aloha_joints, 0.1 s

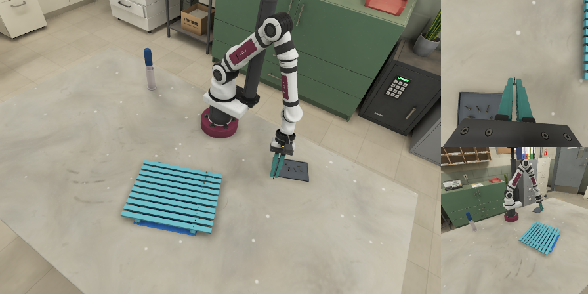R joints -79 30 128 -68 24 -71, 143 339 61, 34 14 -93, 37 -93 -1, 6. Camera 809 436 902, -59 -30 -75, -54 84 9
[-1.372, 0.525, 2.226, -1.185, 0.411, -1.234, 0.08]

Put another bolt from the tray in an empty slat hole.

[-1.243, 0.512, 2.188, -0.791, 0.438, -1.595, 0.00]
